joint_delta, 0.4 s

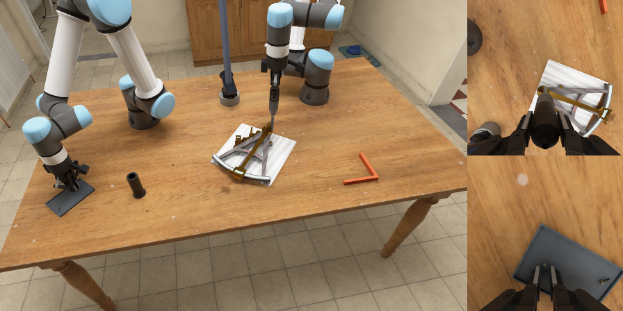R joints -49 12 131 143 91 57, 436 -664 789, 0 -3 -100, 96 -29 0, 13. L joints 29 -17 119 102 91 101, 312 130 1006, 0 1 -100, 95 -31 -1, 37. Camera 1204 -166 1625, -69 10 -72, 17 98 -3

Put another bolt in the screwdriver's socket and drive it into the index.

R500500500500500500487 L500500505507500500490
